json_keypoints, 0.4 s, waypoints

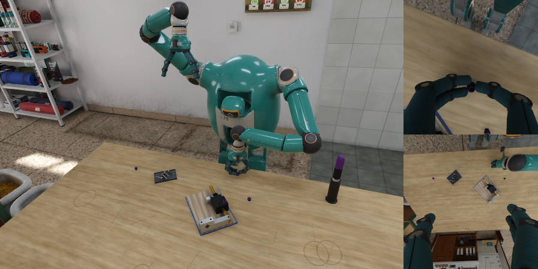R 344 -160 542, 26 0 -96, 0 100 0, 126, tips 0 -75 146, 12 74 147, -12 74 147. L 289 56 25, 1 -4 -100, -29 96 -4, 7, tips 0 15 130, 12 -7 130, -12 -12 131. Base. Camera 1276 358 906, -77 -37 -53, -38 92 -9
{"right": {"points": [312.2, -160.0, 658.2, 343.8, -232.6, 542.1, 343.7, -86.5, 542.7], "thumb": [0.0, -74.9, 145.6], "index": [11.5, 73.7, 146.7], "middle": [-11.5, 73.7, 146.7]}, "left": {"points": [287.4, 60.7, 145.2, 284.7, 68.8, 24.7, 292.6, 42.9, 25.9], "thumb": [0.0, 14.9, 130.5], "index": [11.5, -6.9, 129.8], "middle": [-11.5, -11.6, 130.9]}, "base": [0.0, 0.0, 0.000]}

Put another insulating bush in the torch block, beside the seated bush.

{"right": {"points": [312.3, -159.9, 657.9, 343.8, -232.5, 541.8, 343.8, -86.4, 542.4]}, "left": {"points": [368.6, 51.5, 167.6, 365.4, 55.9, 47.4, 379.5, 41.7, 48.1], "thumb": [0.0, 12.5, 129.2], "index": [11.5, -7.5, 130.4], "middle": [-11.5, -7.1, 128.5]}, "base": [0.1, -0.1, 0.000]}
